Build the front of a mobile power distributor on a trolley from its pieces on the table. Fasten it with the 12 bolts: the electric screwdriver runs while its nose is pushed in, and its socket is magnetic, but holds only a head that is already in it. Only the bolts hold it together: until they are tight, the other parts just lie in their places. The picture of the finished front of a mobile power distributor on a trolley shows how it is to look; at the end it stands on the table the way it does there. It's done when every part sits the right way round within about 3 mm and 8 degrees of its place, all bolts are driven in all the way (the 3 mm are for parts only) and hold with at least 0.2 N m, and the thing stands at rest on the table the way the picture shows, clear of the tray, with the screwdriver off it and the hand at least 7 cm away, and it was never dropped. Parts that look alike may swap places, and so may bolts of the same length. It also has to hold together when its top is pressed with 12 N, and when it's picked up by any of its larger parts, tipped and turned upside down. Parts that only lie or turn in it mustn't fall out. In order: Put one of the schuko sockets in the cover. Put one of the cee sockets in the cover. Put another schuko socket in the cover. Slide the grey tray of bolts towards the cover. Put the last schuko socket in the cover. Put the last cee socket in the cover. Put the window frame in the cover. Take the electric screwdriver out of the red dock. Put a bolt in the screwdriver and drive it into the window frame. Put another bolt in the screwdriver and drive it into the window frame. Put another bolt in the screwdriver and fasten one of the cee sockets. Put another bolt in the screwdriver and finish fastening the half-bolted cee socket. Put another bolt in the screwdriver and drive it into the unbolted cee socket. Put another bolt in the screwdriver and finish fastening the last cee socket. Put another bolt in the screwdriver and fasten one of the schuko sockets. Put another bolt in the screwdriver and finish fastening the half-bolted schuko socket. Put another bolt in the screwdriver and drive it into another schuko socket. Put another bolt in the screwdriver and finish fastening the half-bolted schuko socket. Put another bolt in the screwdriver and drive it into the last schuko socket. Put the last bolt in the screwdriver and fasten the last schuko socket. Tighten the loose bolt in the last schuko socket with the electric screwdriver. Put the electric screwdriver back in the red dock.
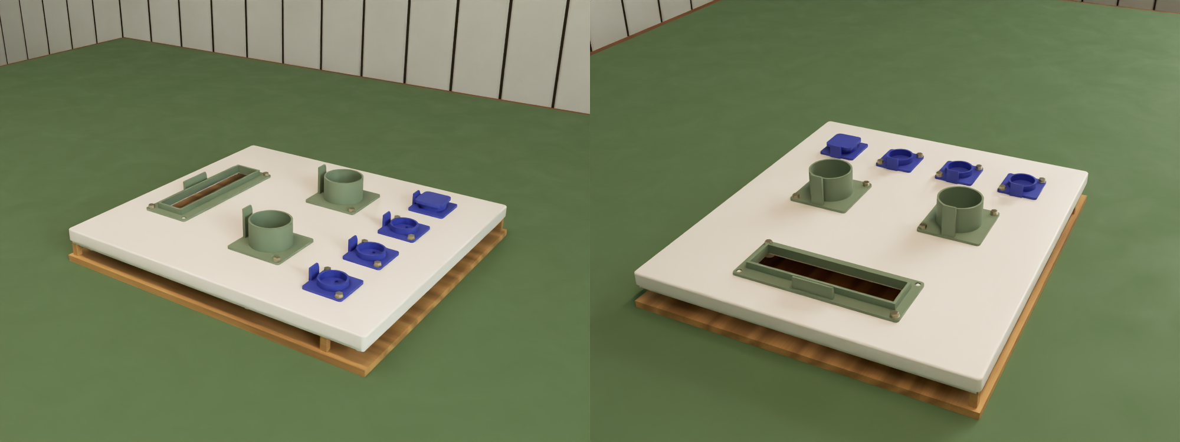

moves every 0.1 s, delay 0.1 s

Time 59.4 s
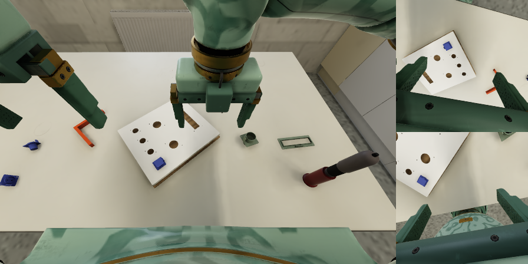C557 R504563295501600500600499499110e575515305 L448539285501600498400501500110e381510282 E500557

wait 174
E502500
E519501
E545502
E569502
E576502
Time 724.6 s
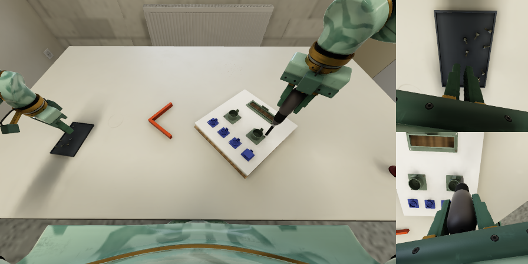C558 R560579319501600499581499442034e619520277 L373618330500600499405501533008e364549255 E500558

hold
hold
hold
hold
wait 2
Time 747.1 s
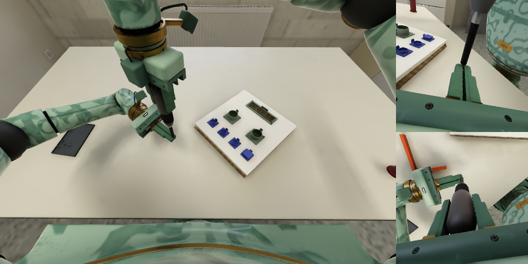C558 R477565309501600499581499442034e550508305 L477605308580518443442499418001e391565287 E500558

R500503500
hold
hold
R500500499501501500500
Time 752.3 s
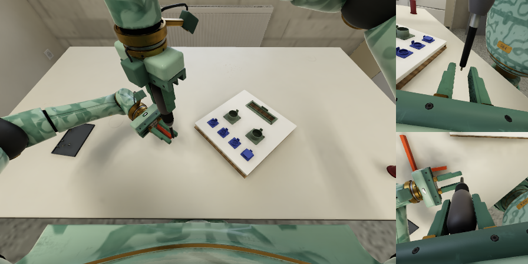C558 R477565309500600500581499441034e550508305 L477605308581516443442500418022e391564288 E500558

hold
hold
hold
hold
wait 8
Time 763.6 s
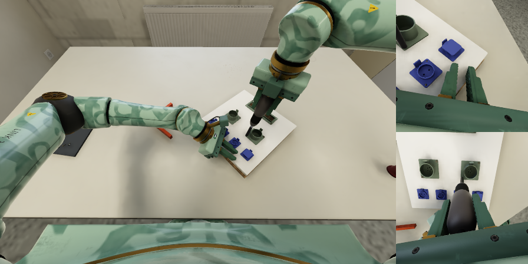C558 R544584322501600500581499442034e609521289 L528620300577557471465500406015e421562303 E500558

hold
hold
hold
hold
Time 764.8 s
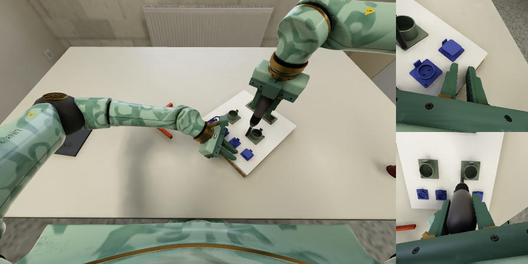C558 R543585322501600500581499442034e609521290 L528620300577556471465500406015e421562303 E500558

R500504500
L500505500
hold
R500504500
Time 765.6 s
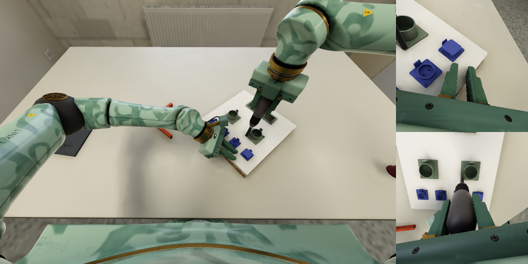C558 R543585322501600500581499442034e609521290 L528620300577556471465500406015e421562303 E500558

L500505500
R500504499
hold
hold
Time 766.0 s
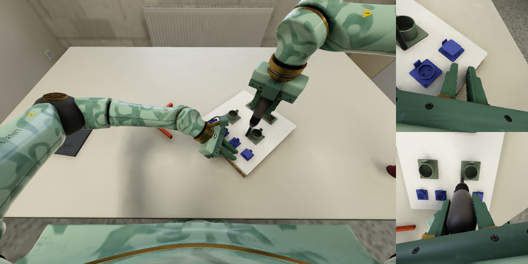C558 R543585322501600500582499443034e609521290 L528620300577556471465500406015e421562303 E500558

hold
R500504500
Le498516493
hold
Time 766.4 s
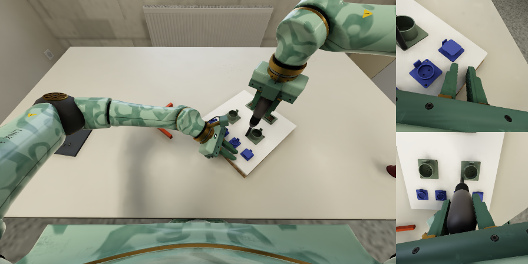C558 R543585322501600500581499442034e609521290 L528620300577557471465500406015e420564302 E500558

hold
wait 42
R500503500
R500501500
R500498500
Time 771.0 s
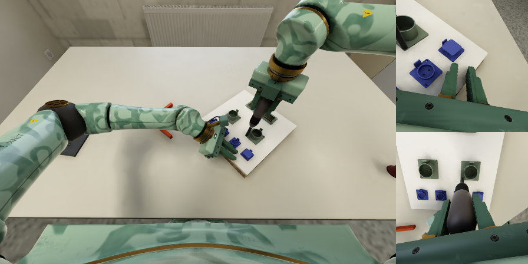C558 R543585322501600500581499442034e609521290 L528620300577557471465500406015e420566302 E500558

R500496499
R500493499 L499505500
R500490499 L498503501
R500489500 L495500501
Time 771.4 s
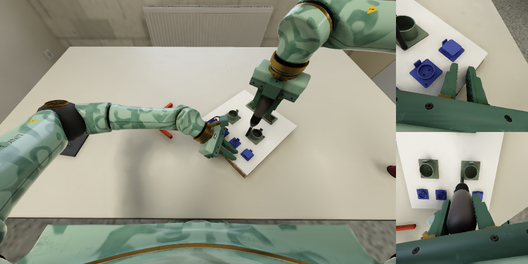C558 R543583321500600499581499442034e609520289 L528620300577557471465500406015e419566301 E500558

R500491500 L491493502500499501500
R500493500 L486485503499499502496
L478478505498497504500
L471475506496495505500
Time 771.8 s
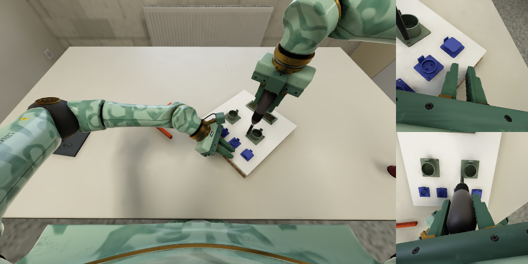C558 R543580322500600499581499442034e609519289 L523615301576558472467498406011e414560302 E500558

L463476507493493508500
L457478508491491511500
L452482508490489512500
L448486508490488513500
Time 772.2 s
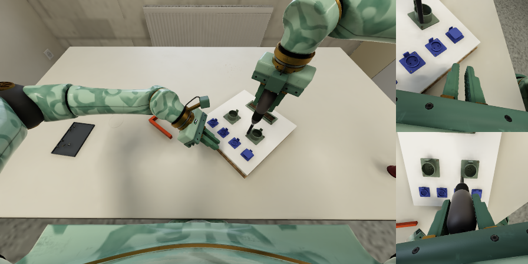C558 R543580322500600499581499442034e609519289 L506605304572565475480485403011e400549299 E500558

L446492509490487514500
L446496510490486514500e471477483
L446500513490485514500
L445502515490484514500
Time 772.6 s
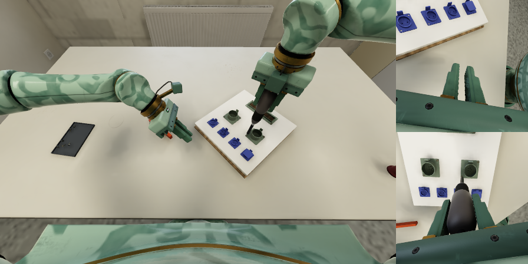C558 R543580321500600499581499442034e609519289 L483601307563575479504470405011e386539291 E500558

L445502517491484514500
R500498499 L445501517492484513500
L445501514493483513500
L444501511493483513500e484486480
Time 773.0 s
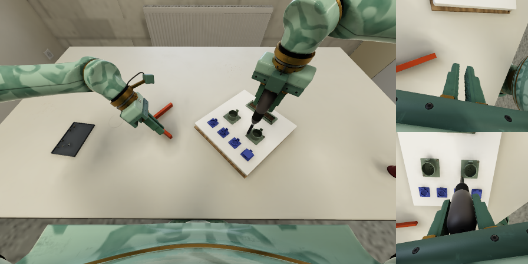C558 R543580321500600499581499442034e609519289 L460601314552584483533461414011e377534283 E500558

L443502508494483513500
L444501505495483512500
L443502502495482512500
L443501501495481513500
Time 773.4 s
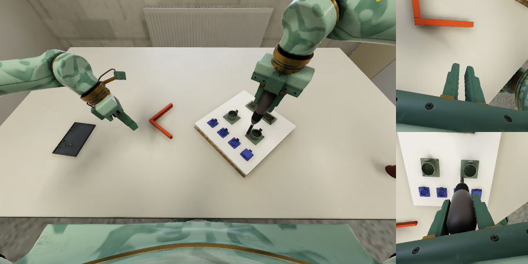C558 R544581322500600499581499442034e609519289 L436601317541590488561463430011e370531273 E500558

L443501502496481513500
L443501504496481512500
L442501506497480512500
L442501507498480512500
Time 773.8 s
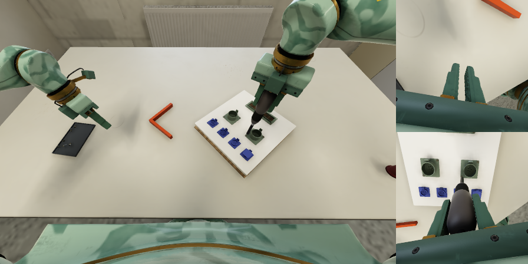C558 R544580322500600499581499442034e609519289 L413601318528596492583472452011e366531264 E500558

L442503507499480511500
L443505508499480511500
L444511508500481510500e498499496
L447517508501482510500
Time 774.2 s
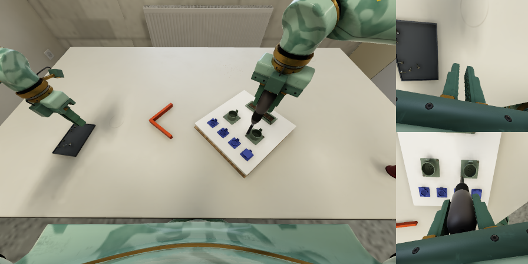C558 R544580322500600499581499442034e609519289 L390603322514599497597485480011e364531260 E500558

L451522508501483509500
L457526507501484508500
L466528505501488507500
L476527503501491505500
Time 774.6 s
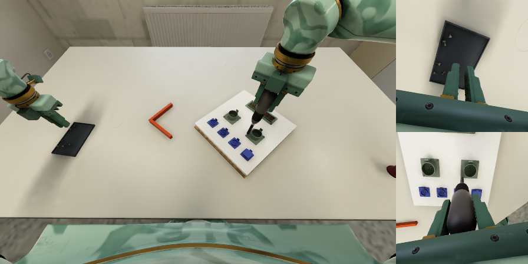C558 R544580322500600499581499442034e609519289 L372613325503600500600497504011e365533262 E500558

L486522502501495503500
L493516501501498502500
L497508500
hold
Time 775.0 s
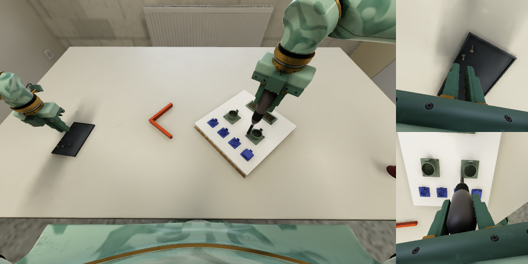C558 R544580322500600499581499442034e609519289 L367621326500600501599500510011e366535264 E500558

hold
hold
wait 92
L500501502
L500504505
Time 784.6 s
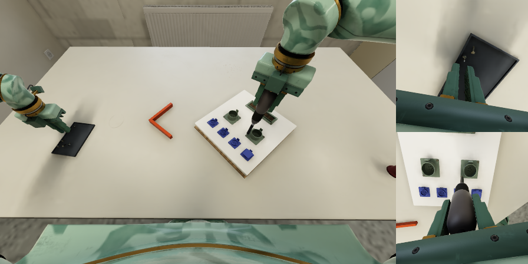C558 R544580322500600499581499442034e609519289 L366622326499600501599501510011e366536265 E500558

L499506506
L499507505
L500506503
L500505500
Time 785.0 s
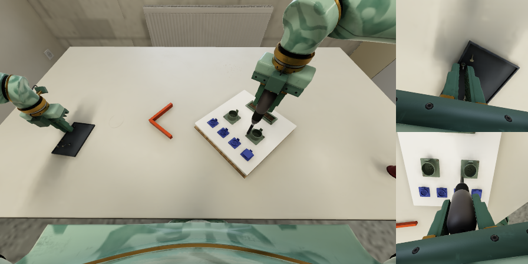C558 R544580322500600499581499442034e609519289 L366625329499600501599500510011e367537268 E500558

L499502499
hold
hold
L499502499500500500496
hold
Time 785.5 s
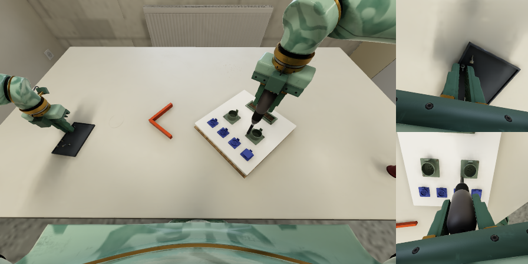C558 R543580322500600499581499442034e609519289 L366625329499600502599501510006e367537268 E500558

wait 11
L502502499
L504502499
L506502499
L506502498
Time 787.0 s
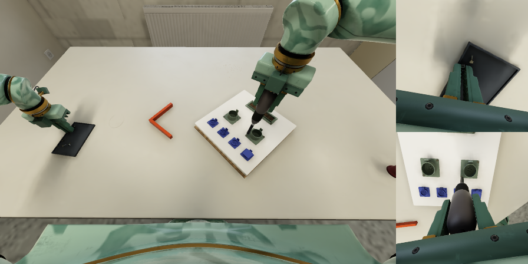C558 R544580322500600499581499442034e609519289 L367625329499600502599501510006e367537268 E500558

L507502498500500499500
L507502498
hold
L504502499500500499504
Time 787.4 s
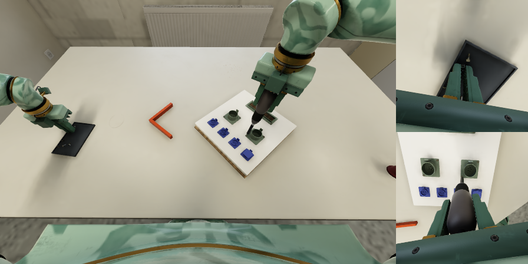C558 R544580322500600499581499442034e609519289 L369625328499600502599501510006e367537268 E500558

hold
hold
L500499499
L500499499500499500500
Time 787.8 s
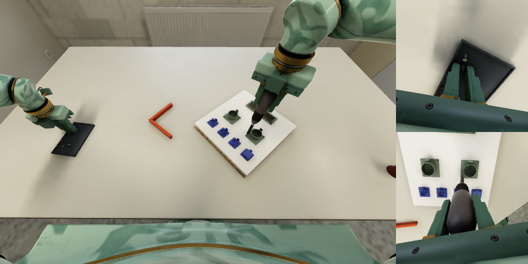C558 R544580322500600499581499442034e609519289 L369626328499600502599501510010e367537267 E500558

L501499498500495500500
L501500498500491500500
L502501497500488500500
L502501497500487500500
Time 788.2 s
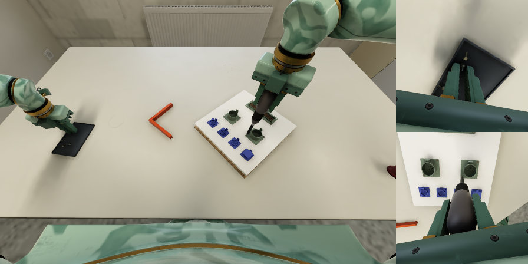C558 R544580322500600499581499442034e609519289 L370626328499600502598501520010e367537267 E500558

L502501497500488500500
L502501497500490500500
hold
hold
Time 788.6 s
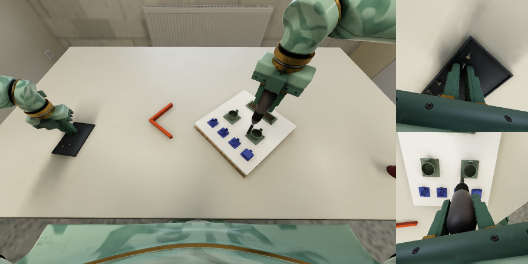C558 R544580322500600499581499442034e609519289 L371626328498600502593501536010e367537266 E500558

hold
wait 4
L500501499500500500497
hold
L500501499
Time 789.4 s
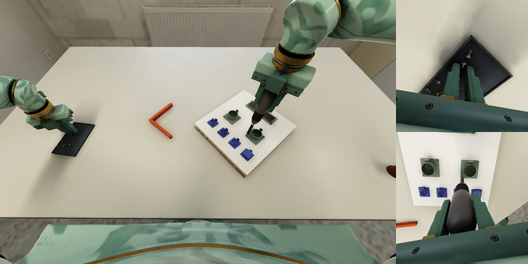C558 R543580322500600499581499442034e609519289 L371626327498600502593501536004e366538266 E500558

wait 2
L500501500
hold
L499501501
L499501502
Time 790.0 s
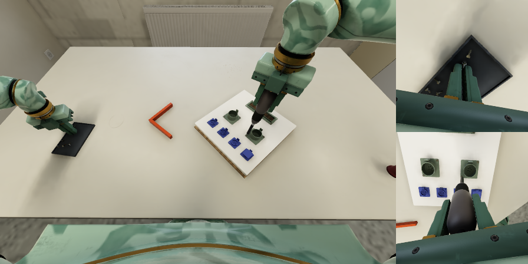C558 R543580322500600499581499442034e609519289 L371626328499600502593501536004e367538267 E500558

L499501503500500500500
hold
hold
L499501501
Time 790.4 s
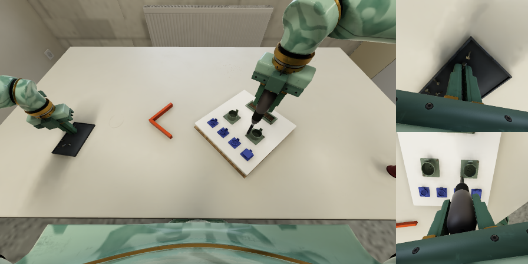C558 R543580322500600499581499442034e609519289 L371626328499600501593501536004e367538267 E500558

L499501501500500500495
hold
hold
hold
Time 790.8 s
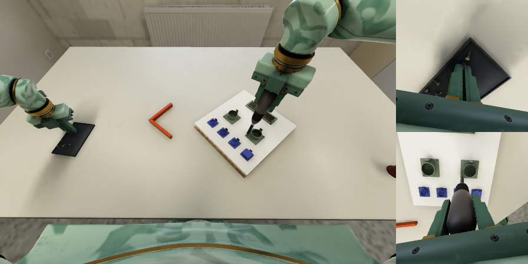C558 R543580322500600499581499442034e609519289 L371626328499600501593501536001e367538267 E500558

hold
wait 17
L501498499500501500500
L504490498500503499500
L509480498499506497500
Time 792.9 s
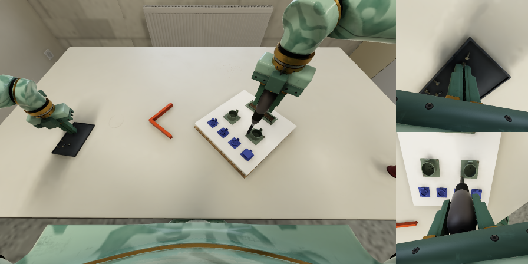C558 R544580322500600499581499442034e609519289 L372625328499600501594500534001e367537266 E500558

L516470496497510495500
L522465494496515492500e499485497
Re500503501 L530462493495519490500
L537463492495523487500e501487501
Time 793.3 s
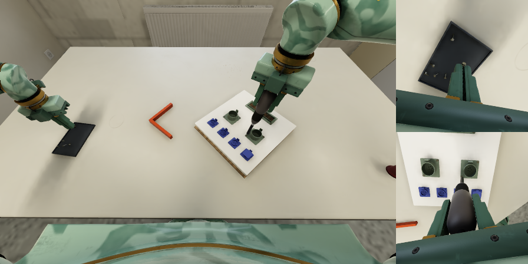C558 R543580322500600499581499442034e609519289 L380610326509599496599491514001e366532265 E500558

L542469490495527485500
R498495499 L546474490497529482500
R495490497 L550485489498531479500
R488481497 L553491490500533476500
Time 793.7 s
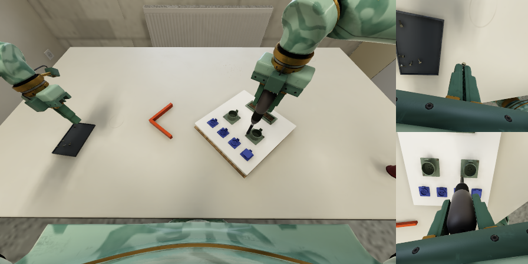C558 R543579321500600499581499442034e608518289 L397599321529594483591467474001e367529267 E500558

R479475496 L556495489502534474500
R469473493 L558497487504533472500
R460476491 L558497488506531471500
R454481490 L557497491508529469500
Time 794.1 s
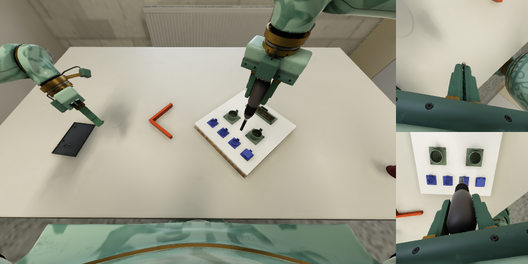C558 R530568319501600499581499442034e599512295 L420598317551579467549441436001e371533274 E500558

R450487489 L557496493509527468500e514513521
R448490488 L557495494511525467500
R448489488 L557495494513523466500
R448487488 L556497493514520466500
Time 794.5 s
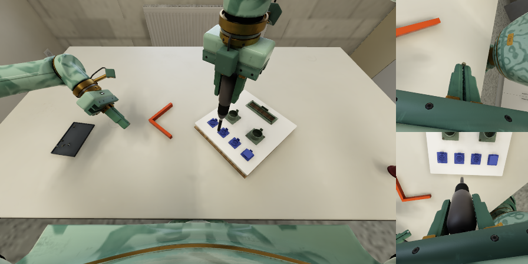C558 R508563314501600499581499442034e580508302 L443598315569556454491443418001e378539283 E500558

R448485489 L555501491514517466500
R451485490 L552505489515514466500
R456488491 L548508487515511468500
R463492492 L542509485513509471500e519530507
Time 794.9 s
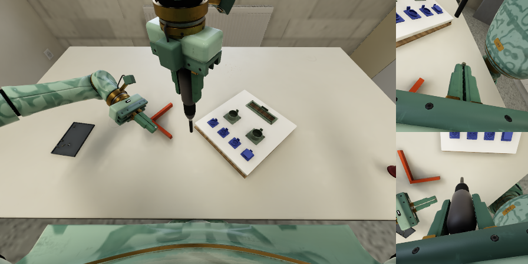C558 R487558310501600499581499442034e560504304 L466601311578531446452476416001e386553288 E500558

R472497494 L533509486511507476500
R482503496 L523507489508504483500
R492507498 L512504494504501492500
R498506499
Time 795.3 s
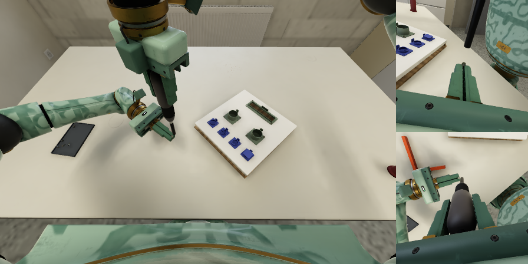C558 R478559308500600499581499442034e551505304 L477605307581517443442499418001e391561289 E500558

hold
hold
R500499499
hold
hold
hold
L500499499
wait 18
R500500500
R500501500
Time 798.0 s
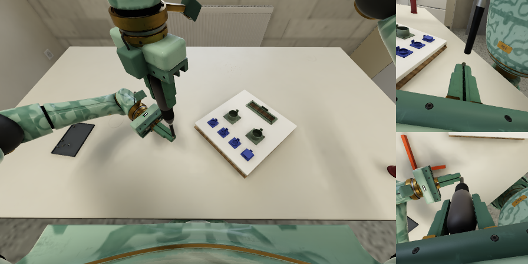C558 R478560308500600499581499442034e551505304 L477605308581517443443499418001e391561289 E500558

R499503500
R498504500
R498504501501500500500
R498503501
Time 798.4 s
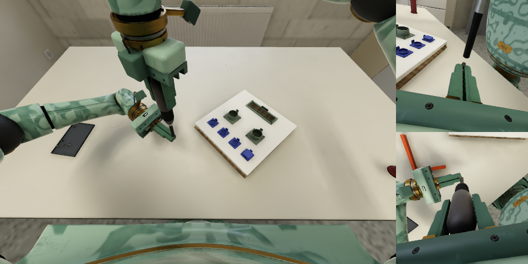C558 R478562308500600499581499442034e551507304 L477605308581517443443499418001e391561289 E500558

R499503500
R499502500
R500502500
R500501500
